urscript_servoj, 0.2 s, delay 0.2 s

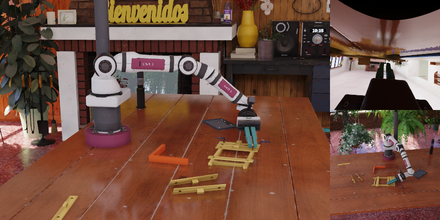R joints -19 86 46 -100 101 -79, 536 -51 32, 14 -93 -35, 99 15 0, 6. Camera 556 -1611 514, -20 95 -23, 98 20 -1
servoj([-0.3367, 1.5012, 0.8000, -1.7369, 1.7641, -1.3716])
rq_move(236)

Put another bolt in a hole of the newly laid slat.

servoj([-0.3368, 1.5250, 0.7747, -1.7369, 1.7636, -1.3730])
rq_move(243)
